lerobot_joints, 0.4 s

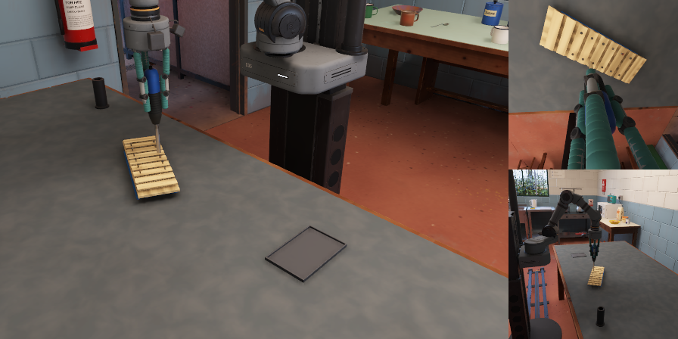R joints -42 63 21 110 -15 57 -80, 490 -14 191, 0 0 -100, 69 -72 0, 34. Torso joints 739. Base. Camera 1081 915 612, -62 -61 -49, -71 71 1
{"j1.pos": -42.0, "j2.pos": 62.9, "j3.pos": 21.0, "j4.pos": 109.8, "j5.pos": -15.1, "j6.pos": 57.5, "j7.pos": -80.4, "grip.pos": 27, "t1.pos": 739.4, "forward.pos": 0.0, "left.pos": 0.0, "turn_left.pos": 0.0}

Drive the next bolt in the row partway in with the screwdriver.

{"j1.pos": -43.6, "j2.pos": 61.6, "j3.pos": 23.1, "j4.pos": 107.0, "j5.pos": -14.8, "j6.pos": 58.2, "j7.pos": -75.6, "grip.pos": 16, "t1.pos": 736.0, "forward.pos": 0.0, "left.pos": 0.0, "turn_left.pos": 0.0}
